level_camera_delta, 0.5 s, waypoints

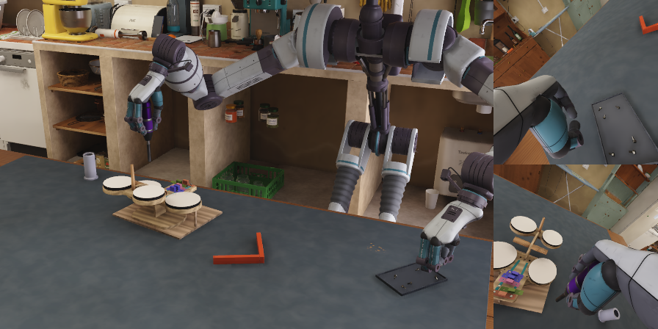R -309 552 1724, 1 100 2, -72 2 -69, 25, tips 22 35 153, 33 81 155, 9 80 154. L 443 716 1159, 0 100 0, 78 0 63, 0, tips 24 -44 134, 27 -72 136, 9 -54 93. Base. Camera 1547, 0 37 93, 100 0 0

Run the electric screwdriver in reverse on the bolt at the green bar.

R595505445500480500486t503523493i498487496m500490496 L501500500500500500501t500500500m500500499 B500500500
